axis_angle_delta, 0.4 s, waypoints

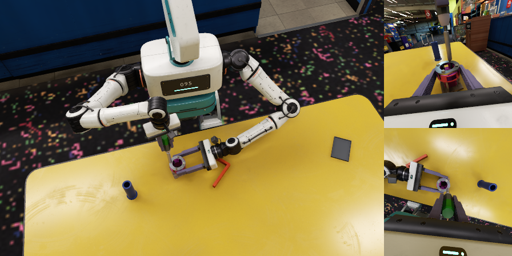R 360 -118 221, 0 0 -100, 22 -98 0, 28. L 368 -88 55, 6 -97 -22, -100 -6 0, 72. Base. Camera 1045 -69 1379, -54 5 -84, 16 99 -5

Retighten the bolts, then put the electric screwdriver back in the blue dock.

right position: 0.1 0.1 -0.3; rotation: -0.97 0.16 0.16 0.1; gripper: 1.8
left position: 0.1 0.1 -0.1; rotation: 0.24 0.43 0.87 0.1; gripper: 6.6
base: 0.0 0.0 0.0
